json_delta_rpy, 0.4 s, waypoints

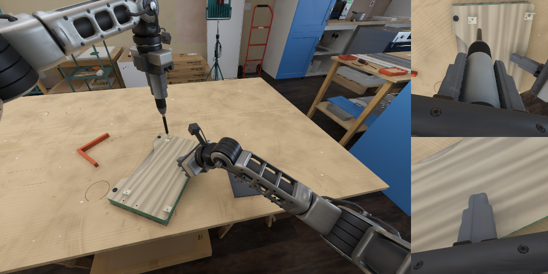R 463 112 68, 38 66 -65, 86 -50 0, 0. L 572 182 260, -1 0 -100, -50 -87 1, 32. Base. Head 4 42. Camera 124 6 486, 74 5 -67, 7 -100 0

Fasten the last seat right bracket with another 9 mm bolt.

{"right": {"position": {"x": -1.0, "y": -0.4, "z": -15.0}, "rotation": {"roll": 0.1, "pitch": -0.1, "yaw": 0.1}}, "left": {"position": {"x": 22.5, "y": 23.5, "z": -29.0}, "rotation": {"roll": 0.1, "pitch": -0.3, "yaw": -0.1}, "grip": 0.00}, "base": {"forward": 0.0, "left": 0.1, "turn_left": 0.0}, "head": {"pan": -0.1, "tilt": 0.0}}
